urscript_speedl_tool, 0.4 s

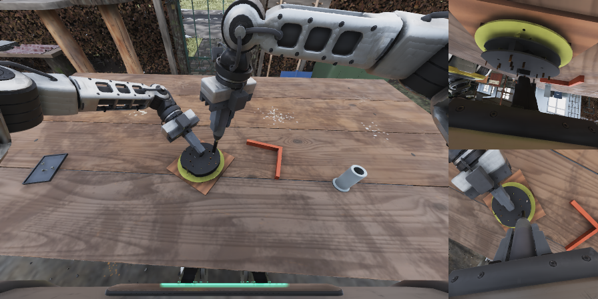R -10 258 304, -19 98 4, 80 13 59, 31. L -78 372 313, 63 57 -53, 64 0 76, 0. Base. Head 0 50. Camera 437, 0 77 64, 100 0 0

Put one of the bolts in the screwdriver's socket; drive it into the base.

speedl(in_tool([-0.003, -0.001, 0.004, 0.00, 0.00, 0.00]), a=5) # right
rq_move(206) # right
speedl(in_tool([0.001, 0.000, 0.002, 0.00, 0.00, 0.00]), a=5) # left
rq_move(255) # left
set_base([0.000, 0.000, 0.000])
set_head([0.00, 0.00])
